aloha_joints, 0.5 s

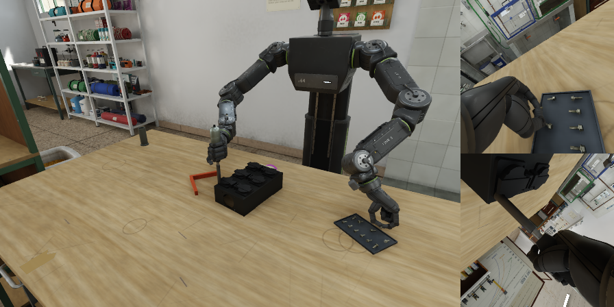R joints 53 29 -68 70 -30 -15 -3, 740 -135 188, 96 -26 -9, 25 96 -14, 0, tips 31 55 85, 16 28 63, 5 26 63, -7 22 60, -18 23 59. L joints 57 40 -82 64 35 -81 135, 582 393 26, 21 2 -98, 8 -100 0, 0, tips 15 -33 90, 16 -45 91, 6 -37 56, -8 -35 50, -18 -34 46. Torso joints 751. Base. Camera 1338 426 577, -72 -55 -42, -59 81 -5
[1.002, 0.692, -1.431, 1.116, 0.609, -1.418, 2.361, 0.00, 0.015, -0.033, 0.090, 0.016, -0.045, 0.091, 0.006, -0.037, 0.056, -0.008, -0.035, 0.050, -0.018, -0.034, 0.046, 0.926, 0.498, -1.183, 1.214, -0.518, -0.258, -0.044, 0.00, 0.031, 0.055, 0.085, 0.016, 0.028, 0.063, 0.005, 0.026, 0.063, -0.007, 0.022, 0.060, -0.018, 0.023, 0.059, 0.751, 0.000, 0.000, 0.000]

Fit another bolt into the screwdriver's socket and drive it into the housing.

[1.002, 0.693, -1.431, 1.117, 0.609, -1.418, 2.362, 0.00, 0.015, -0.036, 0.089, 0.016, -0.042, 0.090, 0.006, -0.037, 0.056, -0.008, -0.035, 0.050, -0.018, -0.034, 0.045, 0.931, 0.501, -1.191, 1.216, -0.509, -0.259, -0.046, 0.00, 0.028, 0.059, 0.083, 0.017, 0.037, 0.045, 0.004, 0.038, 0.047, -0.008, 0.037, 0.042, -0.018, 0.033, 0.039, 0.751, 0.000, 0.000, 0.000]
